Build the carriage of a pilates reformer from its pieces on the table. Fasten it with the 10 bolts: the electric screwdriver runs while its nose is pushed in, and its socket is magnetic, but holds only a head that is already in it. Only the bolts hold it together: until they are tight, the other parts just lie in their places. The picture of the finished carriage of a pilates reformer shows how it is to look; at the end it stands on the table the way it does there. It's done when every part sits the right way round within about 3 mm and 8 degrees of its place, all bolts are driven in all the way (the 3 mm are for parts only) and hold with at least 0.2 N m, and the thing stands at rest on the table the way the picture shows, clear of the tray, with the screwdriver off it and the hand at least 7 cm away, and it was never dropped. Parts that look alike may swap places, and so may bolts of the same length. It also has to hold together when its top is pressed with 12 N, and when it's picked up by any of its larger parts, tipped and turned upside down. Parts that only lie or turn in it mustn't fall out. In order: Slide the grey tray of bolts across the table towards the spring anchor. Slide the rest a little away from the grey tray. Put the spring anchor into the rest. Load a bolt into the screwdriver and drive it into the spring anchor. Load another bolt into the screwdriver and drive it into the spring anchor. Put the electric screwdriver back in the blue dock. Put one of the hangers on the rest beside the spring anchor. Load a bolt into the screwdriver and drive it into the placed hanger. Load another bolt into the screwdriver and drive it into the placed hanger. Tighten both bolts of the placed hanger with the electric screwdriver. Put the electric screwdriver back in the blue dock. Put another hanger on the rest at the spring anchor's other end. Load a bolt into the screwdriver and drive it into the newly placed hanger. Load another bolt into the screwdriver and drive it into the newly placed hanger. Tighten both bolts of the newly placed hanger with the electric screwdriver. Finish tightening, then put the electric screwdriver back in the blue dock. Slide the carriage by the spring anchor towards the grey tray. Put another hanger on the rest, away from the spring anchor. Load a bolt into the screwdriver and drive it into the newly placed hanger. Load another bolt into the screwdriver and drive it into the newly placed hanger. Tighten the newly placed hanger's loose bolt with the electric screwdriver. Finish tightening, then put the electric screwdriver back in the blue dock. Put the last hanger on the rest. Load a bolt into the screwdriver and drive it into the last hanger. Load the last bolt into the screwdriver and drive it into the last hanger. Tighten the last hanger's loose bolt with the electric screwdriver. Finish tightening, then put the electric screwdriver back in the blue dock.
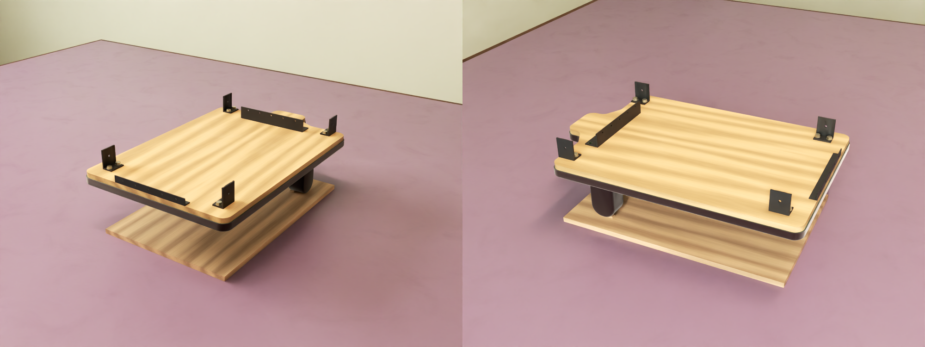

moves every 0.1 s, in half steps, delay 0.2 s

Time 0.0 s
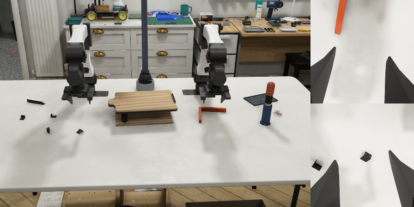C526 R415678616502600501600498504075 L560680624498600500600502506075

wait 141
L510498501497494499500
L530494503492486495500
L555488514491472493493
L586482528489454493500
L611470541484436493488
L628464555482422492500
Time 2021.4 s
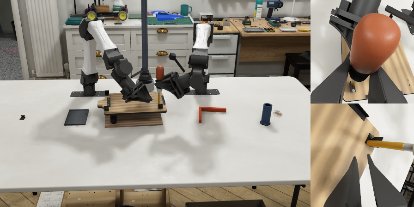C526 R492675624570567475557427462017 L498650620408539509508498600029

hold
hold
hold
hold
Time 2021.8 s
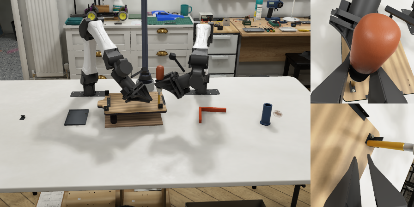C526 R492675624570567475557427462017 L498650620408539509509498600029

hold
hold
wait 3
L501476506492502502500
L503528498502500492500
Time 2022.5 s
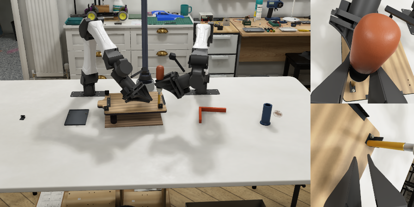C526 R492675624570567475557427462017 L498650620408539509509498600029

L504564495510498482500
L506584494514498476500
L506592494515498475500
L506592494
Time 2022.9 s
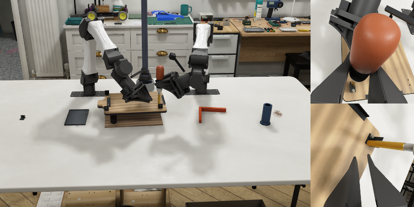C526 R492675624570567475557427462017 L498650620409540509508497600029

L504550500507500484500
L501480509492502502500
L499446514486502511500
L499442514484502512500
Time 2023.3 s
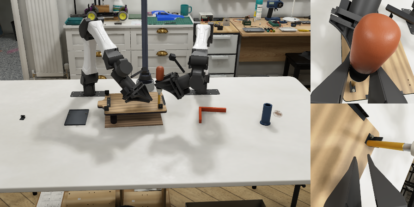C526 R492675624570567475557427462017 L498651620409540509508497600029

L498446513
hold
hold
hold
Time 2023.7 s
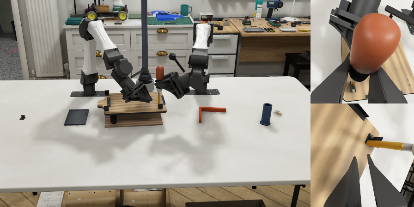C526 R492675624570567475557427462017 L498650620408539509509498600029

hold
hold
L500452512
hold
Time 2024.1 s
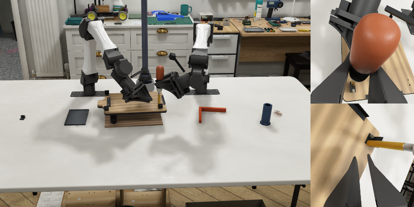C526 R492675624570567475557427462017 L498650620408539509509498600029

hold
hold
hold
hold
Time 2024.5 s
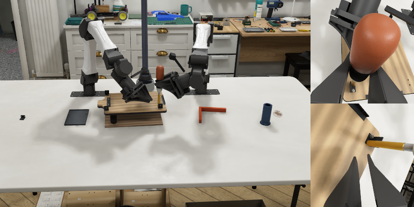C526 R492675624570567475557427462017 L498650620408539509509498600029

hold
hold
hold
L500480507492502502500
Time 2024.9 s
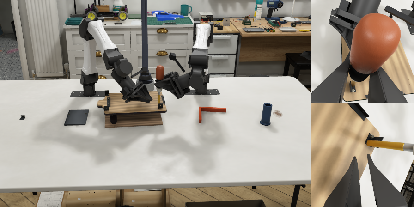C526 R492675624570567475557427462017 L498650620408539509509498600029

L503532501502500492500
L503568498510498482500
L505590497514498476500
L506598499516498472500
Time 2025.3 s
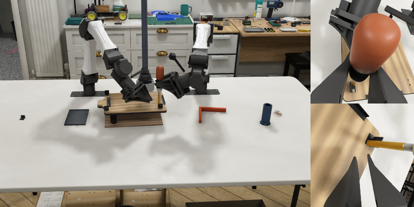C526 R492675624570567475557427462017 L498650620408539509508497600029

L506596499
L505554501507500484500
L502482508494502501500
L500446512486502511500
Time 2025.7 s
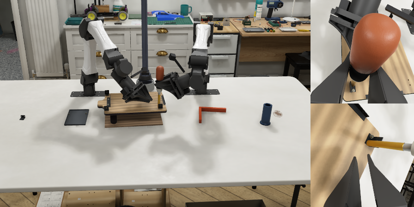C526 R492675624570567475557427462017 L498652620409540509508497600029

L498442513486502511500
L497446511
L497448511485502509500
hold
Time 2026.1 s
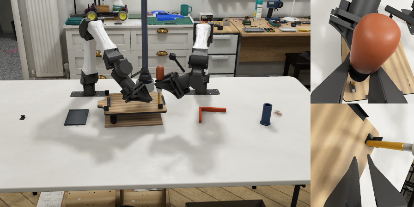C526 R492675624570567475557427462017 L498650620408539509509498600029

hold
hold
hold
hold
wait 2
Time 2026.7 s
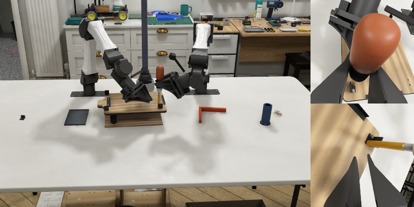C526 R492675624570567475557427462017 L498650620408539509509498600029

hold
hold
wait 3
L498456508486502508500
L499496503495500499500
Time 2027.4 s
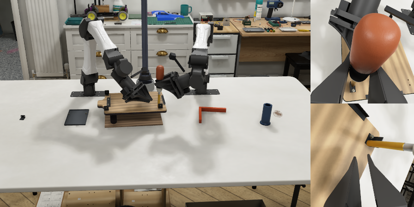C526 R492675624570567475557427462017 L498650620408539509509498600029

L499548494506498487500
L499580491511498479500
L500600493516498472500
L502604492516498472500
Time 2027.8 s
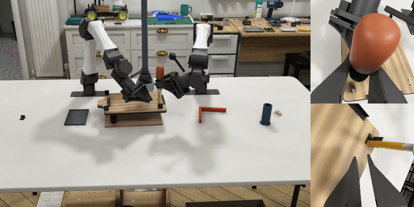C526 R492675624570567475557427462017 L497650620408539509509498600029

L501596495
L500532500503500489500
L498462508490502506500
L497440511484502512500
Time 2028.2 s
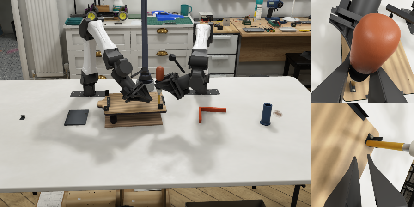C526 R492675624570567475557427462017 L497652620409540509508496600029

L497438511
hold
L496448509485502509500
hold
